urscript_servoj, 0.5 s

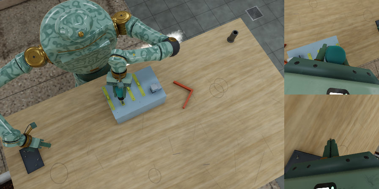R joints 79 85 -68 104 128 -73 70, 511 -395 78, 28 43 -86, 53 68 51, 2. L joints 118 31 -66 119 129 -119 98, 487 64 294, 42 -24 -88, -50 -86 -1, 33. Torso joints 181. Base. Camera 864 8 1384, -29 13 -95, 43 90 0
servoj([1.3806, 1.4852, -1.1905, 1.8198, 2.2328, -1.2750, 1.2273]) # right
rq_move(251) # right
servoj([2.0564, 0.5451, -1.1501, 2.0726, 2.2509, -2.0761, 1.7102]) # left
rq_move(178) # left
set_torso([0.181])
set_base([0.000, 0.000, 0.0000])

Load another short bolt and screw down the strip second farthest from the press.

servoj([1.3167, 1.5362, -1.1963, 1.9676, 2.3258, -0.8798, 1.4712]) # right
rq_move(255) # right
servoj([2.0502, 0.5435, -1.1568, 2.0772, 2.2430, -2.0746, 1.7132]) # left
rq_move(255) # left
